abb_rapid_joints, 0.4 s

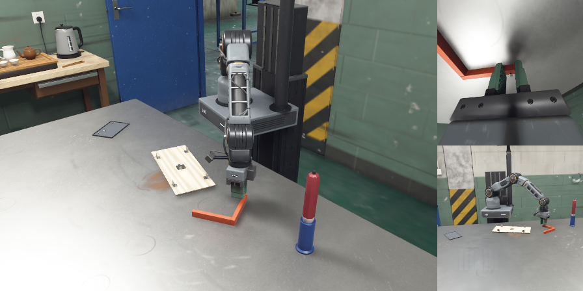R joints -62 58 72 0 50 -71, 326 496 801, 0 -1 -100, -72 -69 0, 20. Torso joints 480. Base. Camera 825 1337 1477, -40 -79 -47, -89 46 -2
MoveAbsJ [-61.9,57.9,72.4,-0.3,49.8,-71.4], vmax, fine, tool0;
g_MoveTo 19.5;
Set_torso [480.2];
Set_base [0.0,0.0,0.0];

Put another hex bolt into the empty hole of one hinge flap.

MoveAbsJ [-62.0,58.0,72.3,-0.3,49.8,-71.4], vmax, fine, tool0;
g_MoveTo 10.5;
